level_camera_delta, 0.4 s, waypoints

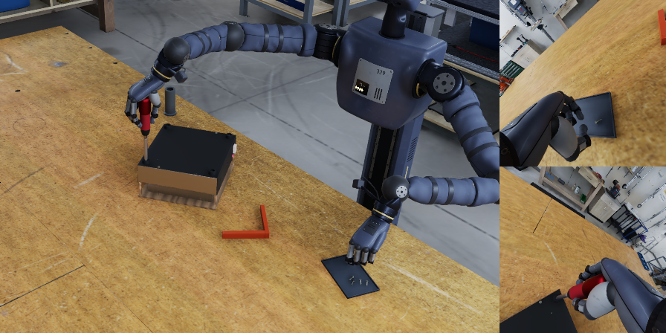R -241 896 1569, 2 100 4, -93 3 -37, 21, tips 15 26 124, 24 63 125, 6 62 125, -10 43 56, -22 42 51. L 361 1124 1276, 0 100 1, 66 -1 75, 2, tips 17 -35 106, 18 -60 108, 6 -43 74, -10 -40 66, -21 -39 60. Base. Camera 1152, 4 55 84, 100 -6 0

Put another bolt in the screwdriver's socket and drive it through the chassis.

R498500498500500500485t504522493i498486495m500494498r500499500l501499501 L500500500500500500501t500500500i500500500m500500500r500500500l500500500 B500500500
